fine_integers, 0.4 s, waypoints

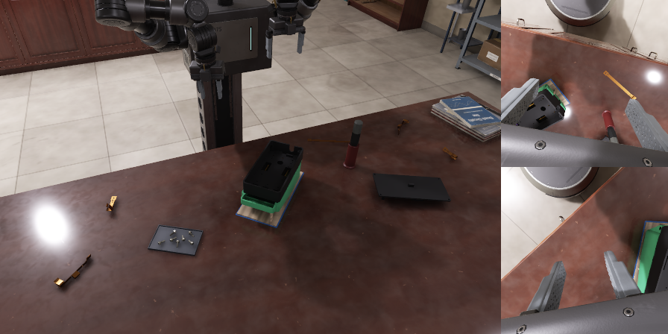R 396 -173 272, -2 8 -100, 46 88 6, 50. L 369 116 375, 0 0 -100, 0 100 0, 110. Base. Camera 1543 -465 922, -72 27 -64, 36 93 0
39571,-17260,27179,-7408,-30124,-1107,5001,36931,11608,37455,9,-31405,12,11000,0,0,0

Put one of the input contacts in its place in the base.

43984,-21218,23741,-14927,-26516,-1880,5001,36915,11608,37472,11,-31402,8,11000,0,0,-1
